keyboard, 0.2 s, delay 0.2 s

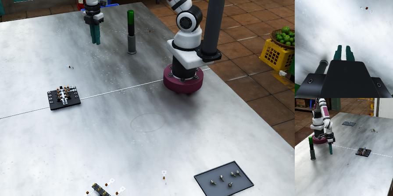R -236 627 1182, -2 100 -1, -86 -1 51, 12. Camera 728, 0 63 77, 100 0 0

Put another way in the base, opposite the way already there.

> d19 r1 w38 e9
